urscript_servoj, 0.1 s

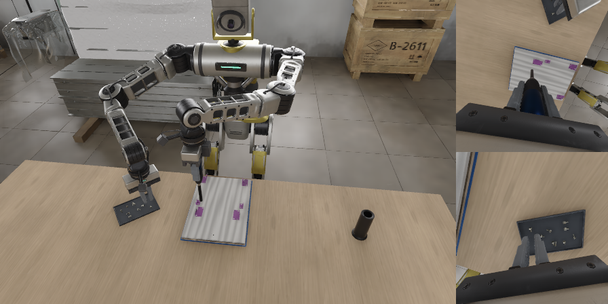R joints 71 44 -86 84 -103 79 -2, 494 -251 805, 0 0 -100, 68 -74 1, 11. L joints 91 -4 -80 51 -95 99 -33, 526 -38 988, 0 0 -100, -100 -4 0, 31. Torso joints 392. Base. Camera 1140 176 1590, -76 -15 -63, -17 99 -3
servoj([1.2322, 0.7737, -1.4960, 1.4610, -1.7977, 1.3823, -0.0435]) # right
rq_move(228) # right
servoj([1.5943, -0.0638, -1.3984, 0.8966, -1.6584, 1.7193, -0.5761]) # left
rq_move(184) # left
set_torso([0.392])
set_base([0.000, 0.000, 0.0000])

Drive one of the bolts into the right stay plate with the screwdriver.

servoj([1.2065, 0.7629, -1.5036, 1.4384, -1.8122, 1.3525, -0.0499]) # right
rq_move(230) # right
servoj([1.5955, -0.0626, -1.3977, 0.8999, -1.6585, 1.7197, -0.5741]) # left
rq_move(254) # left
set_base([0.000, 0.000, 0.0003])
